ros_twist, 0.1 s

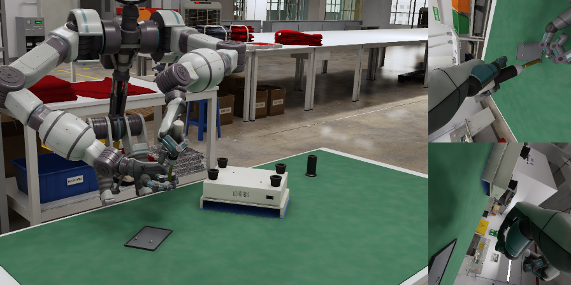R 816 -137 123, 98 5 -17, -3 99 12, 0, tips 24 50 133, 28 66 135, 9 54 85. L 928 -109 264, 56 46 -69, -29 89 36, 0, tips 85 -118 98, 31 -51 99, 7 -52 90. Base. Camera 2296 -790 715, -84 47 -26, 48 88 3

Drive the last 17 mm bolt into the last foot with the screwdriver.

right_twist: {linear: {x: 0.018, y: -0.008, z: -0.002}, angular: {x: 0.00, y: 0.00, z: 0.00}}
right_gripper: {position: 0.001}
right_thumb: {thumb_x: 0.000, thumb_y: 0.000, thumb_z: 0.000}
right_index: {index_x: 0.000, index_y: 0.000, index_z: 0.000}
right_middle: {middle_x: 0.000, middle_y: 0.000, middle_z: 0.000}
left_twist: {linear: {x: 0.000, y: 0.000, z: 0.000}, angular: {x: 0.00, y: 0.00, z: 0.00}}
left_gripper: {position: 0.000}
left_thumb: {thumb_x: 0.000, thumb_y: 0.000, thumb_z: 0.000}
left_index: {index_x: 0.000, index_y: 0.000, index_z: 0.000}
left_middle: {middle_x: 0.000, middle_y: 0.000, middle_z: 0.000}
cmd_vel: {linear: {x: 0.000, y: 0.000}, angular: {z: 0.00}}
